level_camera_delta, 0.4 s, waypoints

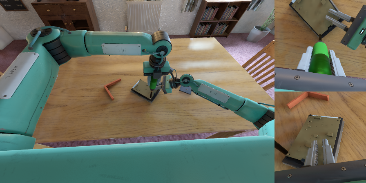R 102 549 431, -85 50 18, 21 0 98, 11. L 83 415 355, 0 100 0, 100 0 5, 35. Base. Head -3 54. Camera 594, 0 81 58, 100 0 0

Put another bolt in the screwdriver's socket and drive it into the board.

R500500500 L499507501500500500465
